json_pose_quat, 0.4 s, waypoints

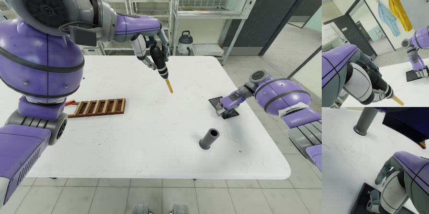R 520 -328 767, -2 4 -100, -29 96 4, 6, tips 18 32 106, 18 62 108, 6 43 74, -10 40 66. L 484 4 1086, 22 -37 -90, -54 73 -43, 22, tips 15 -25 125, 24 -62 125, 6 -61 126, -10 -43 56. Base. Head 0 50. Camera 184 0 1235, 64 0 -77, 0 -100 0
{"right": {"position": [0.520, -0.328, 0.767], "rotation": [0.005, 0.145, -0.989, -0.019], "gripper": 0.006, "thumb": [0.018, 0.032, 0.106], "index": [0.018, 0.062, 0.108], "middle": [0.006, 0.043, 0.074], "ring": [-0.010, 0.040, 0.066]}, "left": {"position": [0.484, 0.004, 1.086], "rotation": [0.048, -0.300, 0.928, -0.216], "gripper": 0.022, "thumb": [0.015, -0.025, 0.125], "index": [0.024, -0.062, 0.125], "middle": [0.006, -0.061, 0.126], "ring": [-0.010, -0.043, 0.056]}, "base": [0.000, 0.000, 0.000], "head": [0.000, 0.873]}

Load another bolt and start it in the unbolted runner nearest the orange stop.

{"right": {"position": [0.525, -0.329, 0.776], "rotation": [0.065, -0.081, -0.993, -0.060], "index": [0.018, 0.063, 0.108]}, "left": {"position": [0.419, 0.073, 1.055], "rotation": [0.045, -0.298, 0.929, -0.216], "gripper": 0.007, "thumb": [0.017, -0.047, 0.118], "index": [0.022, -0.052, 0.122], "middle": [0.006, -0.050, 0.121]}}
